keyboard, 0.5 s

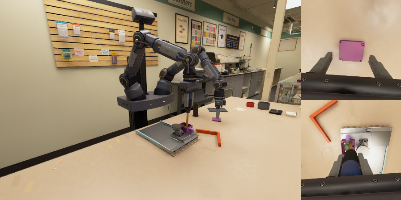R 196 198 691, -1 100 1, -73 0 -68, 32. L 483 360 939, 0 100 0, 41 0 91, 85. Base. Camera 1163, -1 24 97, 100 4 0

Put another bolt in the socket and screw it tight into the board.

R> f3 x10
